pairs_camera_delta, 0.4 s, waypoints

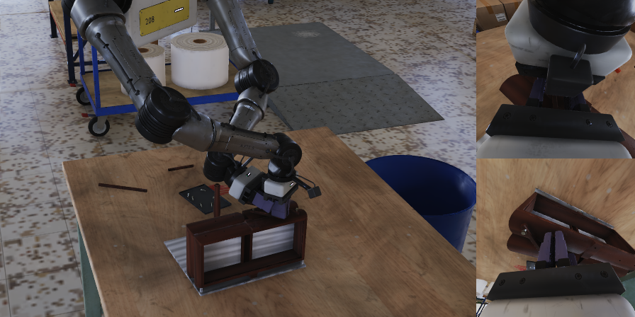R 108 135 1894, -1 89 46, -49 40 -78, 5. L 87 109 1893, 80 55 -23, -50 40 -77, 32. Base. Camera 1174, 2 -89 -46

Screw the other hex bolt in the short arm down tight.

R: position x=-9 y=+20 z=+13 rotation rx=+0.1 ry=+0.0 rz=+0.8 grip=-5 | L: position x=-1 y=-1 z=+4 rotation rx=+0.1 ry=-0.1 rz=+0.1 grip=-32 | base forward=+0 left=+0 turn_left=+0.0
